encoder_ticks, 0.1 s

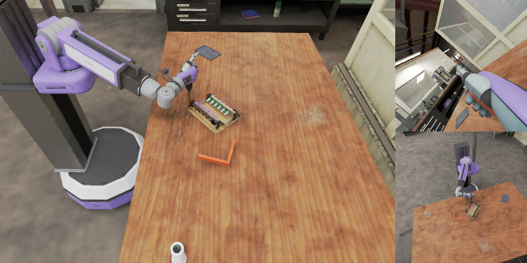R joints 29 78 62 93 -94 -14, 586 -41 1012, -18 98 3, 98 18 7, 0, tips 66 95 80, 22 32 69, 5 31 69, -11 30 70, -28 37 72. Torso joints 598. Base. Camera 653 -1021 1655, -1 66 -75, 100 2 0
2380,2935,62,3112,984,1891,0,66,95,80,22,32,69,5,31,69,-11,30,70,-28,37,72,598,0,0,2048

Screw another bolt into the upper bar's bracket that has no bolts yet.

2382,2933,62,3108,982,1887,0,65,96,80,22,33,63,5,33,63,-11,32,65,-28,37,70,598,0,0,2048
